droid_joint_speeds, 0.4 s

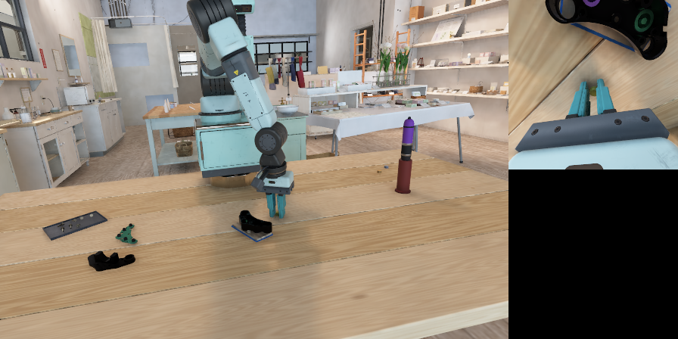R joints 8 60 24 116 -54 20 -88, 374 74 15, -10 7 -99, -55 -84 0, 17. Camera 1149 -133 392, -94 18 -29, 20 98 -6

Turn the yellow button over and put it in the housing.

[-0.01, -0.06, 0.01, 0.03, 0.02, 0.01, 0.03, 0.86]
